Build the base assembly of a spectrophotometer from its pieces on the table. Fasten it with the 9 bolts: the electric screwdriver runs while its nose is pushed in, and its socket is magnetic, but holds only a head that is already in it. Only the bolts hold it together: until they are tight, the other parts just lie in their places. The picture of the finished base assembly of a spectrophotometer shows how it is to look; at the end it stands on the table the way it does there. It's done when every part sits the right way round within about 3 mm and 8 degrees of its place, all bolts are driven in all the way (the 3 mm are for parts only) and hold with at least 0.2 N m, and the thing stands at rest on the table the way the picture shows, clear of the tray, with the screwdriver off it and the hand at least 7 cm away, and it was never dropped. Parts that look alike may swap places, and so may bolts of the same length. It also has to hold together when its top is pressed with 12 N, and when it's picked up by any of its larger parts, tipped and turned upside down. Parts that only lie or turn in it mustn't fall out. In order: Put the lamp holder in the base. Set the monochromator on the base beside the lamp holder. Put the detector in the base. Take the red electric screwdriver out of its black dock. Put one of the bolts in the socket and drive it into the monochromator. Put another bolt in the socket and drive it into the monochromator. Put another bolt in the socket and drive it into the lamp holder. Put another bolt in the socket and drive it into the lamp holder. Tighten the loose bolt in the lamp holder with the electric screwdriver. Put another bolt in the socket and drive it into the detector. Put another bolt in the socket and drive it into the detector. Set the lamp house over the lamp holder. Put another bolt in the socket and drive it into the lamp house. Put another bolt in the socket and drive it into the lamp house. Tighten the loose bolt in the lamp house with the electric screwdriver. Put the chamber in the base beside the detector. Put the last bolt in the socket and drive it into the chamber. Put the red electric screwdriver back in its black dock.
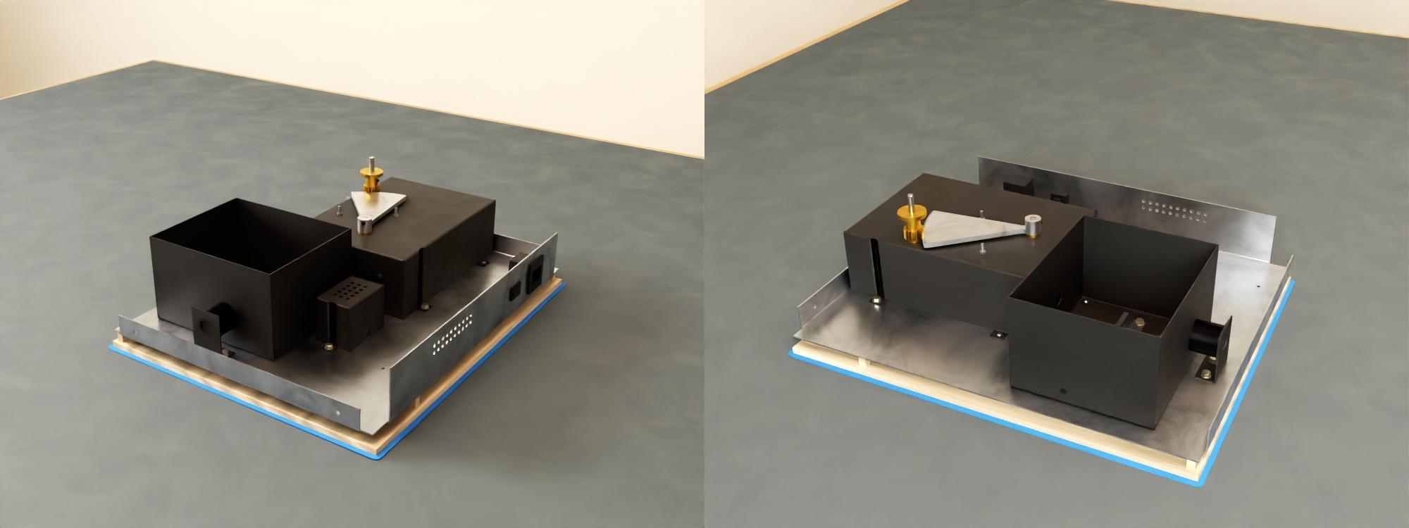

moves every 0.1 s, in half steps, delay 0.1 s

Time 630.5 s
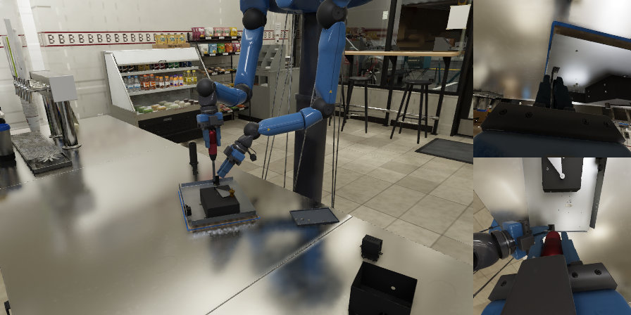C521 R472600551508598483409500458036e504561629 L479634558439577482527500404012e593570582

R498458504 L554480472481516484507
R491462512 L562494449471526474500
R481468522 L570504433465534466500
R476480528 L575508427464540462500
R474502532 L578512424469544461500
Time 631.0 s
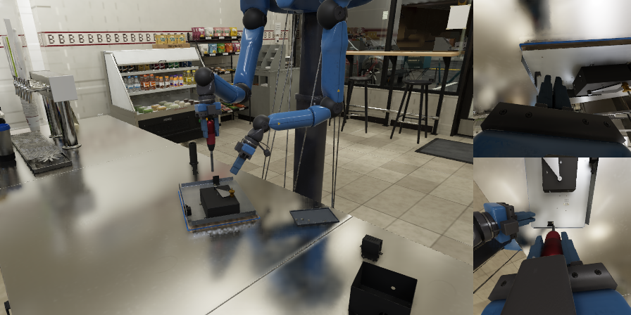C521 R470591553508598483409500458036e502561629 L493631548449583478506478403009e599570584

R479514528 L580510423473546460500
R486516518 L582510422477548459500
R492510509 L582510422482550459500
R498504504 L582510422487550460500
L582510422491552462500
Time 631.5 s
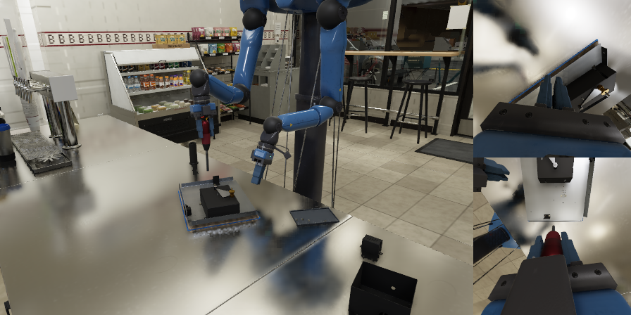C521 R465594559508598483409500458036e501562633 L518634525474593476447465422009e597570586

L581510425497554465500
L580508426502556469500
L580508426506558471500
L580508426508558474500
L580508426512558479500
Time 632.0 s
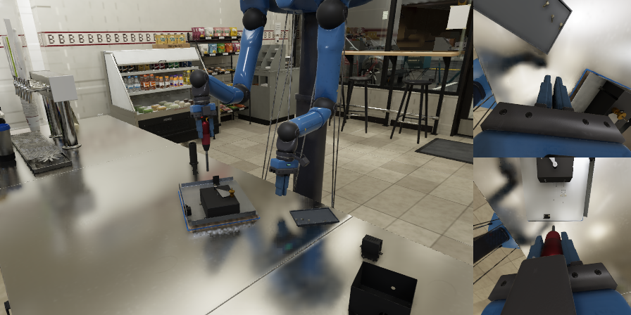C521 R465594559508598483409500458036e501562633 L540636505492599487408487463009e588570577

L575510430512556483500
L566514438513550488500
L551520455511538492500
L527522475505520496500
L510518493500506497500
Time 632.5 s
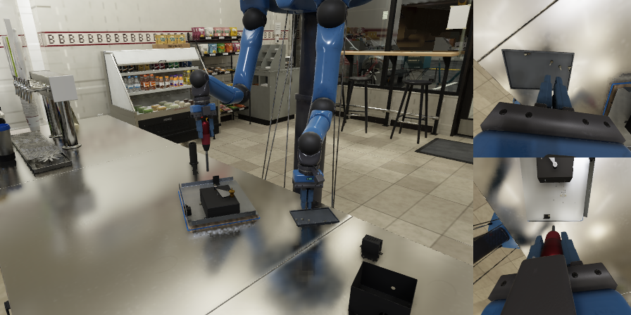C521 R465594559508598483409500458036e501562633 L557641489500600501400500505009e584568563

L502508499
hold
hold
hold
hold
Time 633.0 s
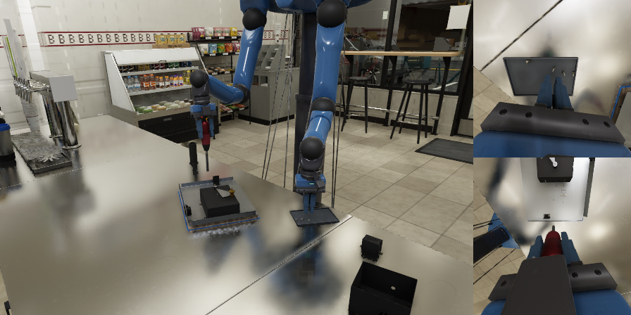C521 R465594559508598483409500458036e501562633 L557643489501600500400501507009e584568562

hold
hold
hold
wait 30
L503502500
L502506499
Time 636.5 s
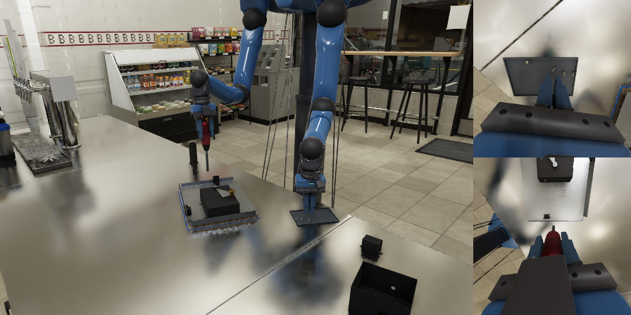C521 R465594559508598483409500458036e501562633 L557643488501600500400501506009e584568562

L500510497500502500500
L502514496
L502516496
L500516497
L499512498
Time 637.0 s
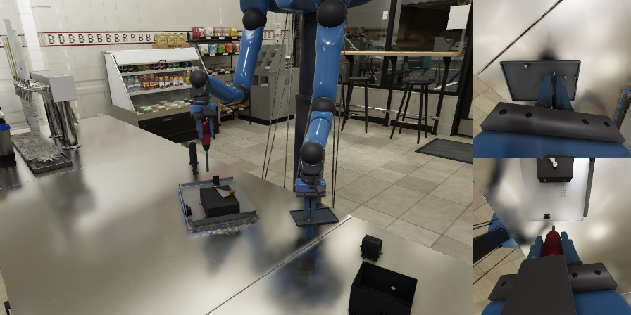C521 R465594559508598483409500458036e501562633 L557647487501600500400501507009e583567560

L500510500
L501508502
L501506502
L501504502
hold
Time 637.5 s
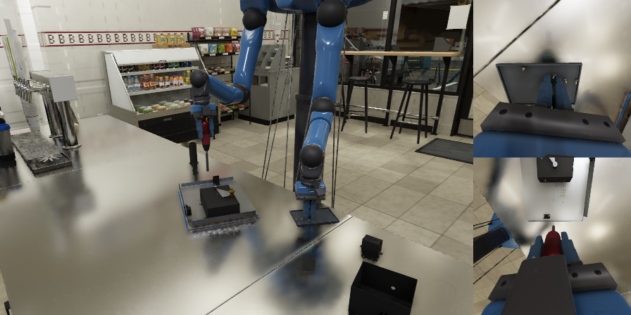C521 R465594559508598483409500458036e501562633 L557649487501600500400501507009e583567560

hold
L501504502500502500491
hold
hold
hold
hold
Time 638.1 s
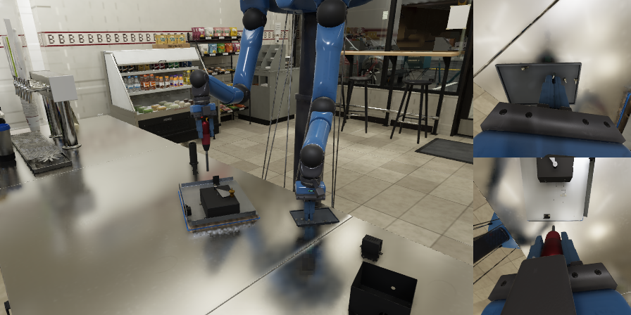C521 R465594559508598483409500458036e501562633 L557649488500600500400500508001e583567560

hold
hold
hold
hold
hold
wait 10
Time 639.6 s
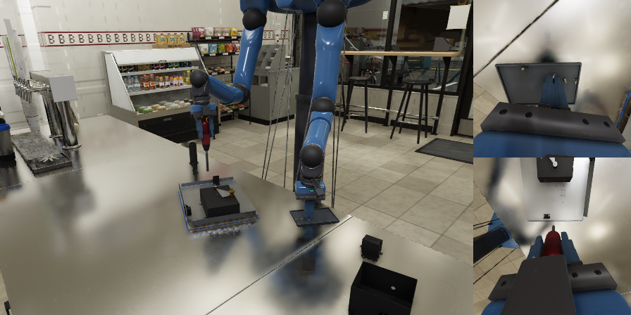C521 R465594559508598483409500458036e501562633 L557649487500600500400500508002e583567560

hold
hold
hold
hold
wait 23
R506494495500502497500 L503498500
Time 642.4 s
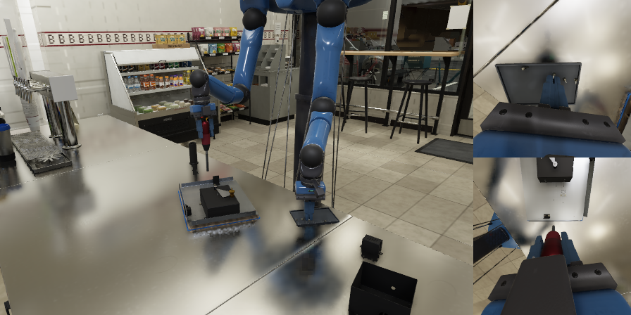C521 R465594559508598483409500458036e501562633 L557649487500600500400500508002e583567560

R516490488497508492500 L503490500
R524486479493514488500 L500478500501496502500
R534484475491520484500 L498470504501488502500
R537484473490524480500 L496476508504472502500
R540488473492524479500 L491486512505454504500
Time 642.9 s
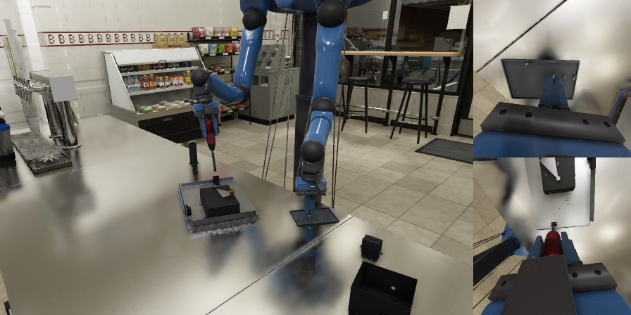C521 R471591554516596477405508469036e502562632 L557644488500600501400500501002e584568561

R539492471493522478500 L487492512506442505500
R537496473493522478500 L488496514508436504500
R535496474495522476500 L489498516511436504500
R535498474495522476500 L488496517511436504500
R535500474497522475500 L488496517511436502500
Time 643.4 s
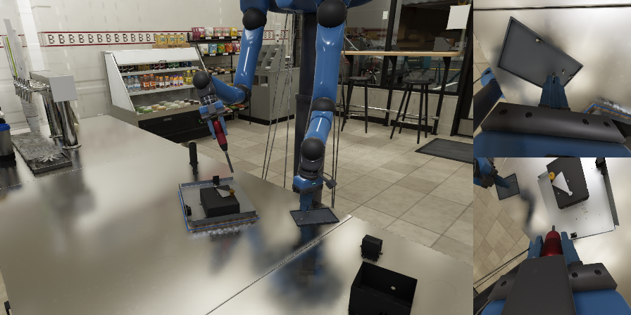C521 R483590546531588465405530491036e503562632 L553642492493600507419498441002e584568562

R535504477498522474500 L488496517513436500500
R532504476499522476500 L488496517513434500500
R532504476499522476500 L488496517513434500500
R532506476499520476500 L488496517514436499500
R533508478501520474500 L488496517514436499500
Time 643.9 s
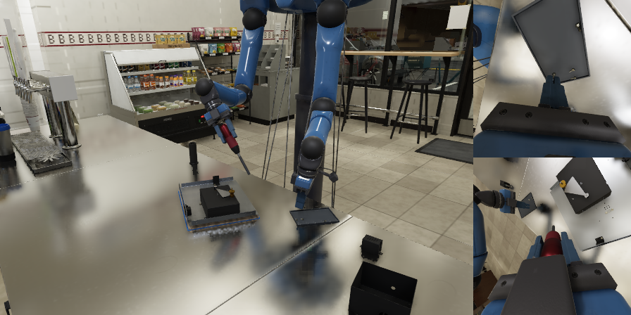C521 R491592539542580457414550509036e504563632 L550642496488598512464507407002e585568563

R532510479501520474500 L488494517516436498500
R529514479502520476500 L488494517518438497500
R526514481503516480500 L486496515518438497500
R522514486500508487500 L486496515519436496500
R518516491500504493500 L488494517519438496500
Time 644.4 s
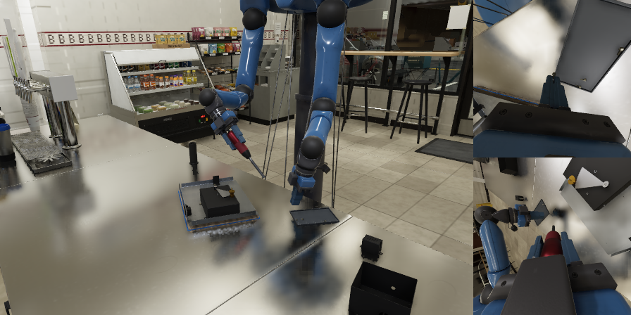C521 R499596533551571451429567523036e505563633 L547641501481597518524522405002e585568564

R515516494 L488494517521438494500
R514512495 L488496517521438494500
R512510496 L488496517522438493500
R506506498 L489496516524438492500
L489496516523440491500
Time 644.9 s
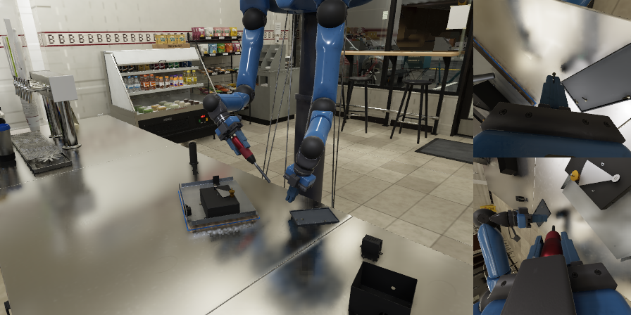C521 R503601531551570450431568524036e507563633 L543639506474593525577536447002e585568565

L488496517524440489500
L488494517526440491500
L488494517524440489500
L488494517526442488500
L486494515529442489500
